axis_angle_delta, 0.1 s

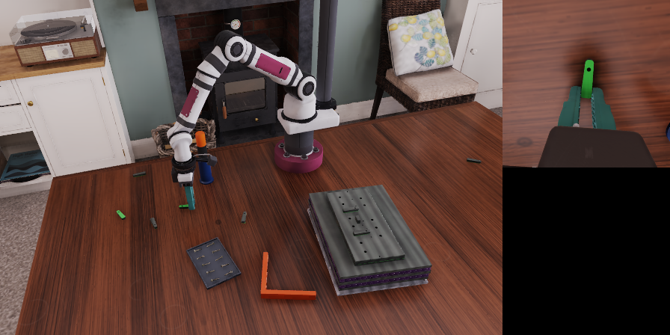R 142 -402 775, 0 0 -100, -98 19 0, 11. Camera 1127 -416 1604, -79 17 -59, 25 97 -5

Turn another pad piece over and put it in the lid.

position: 0.2 0.1 0.5; rotation: -0.69 -0.11 0.72 0.1; gripper: 0.9
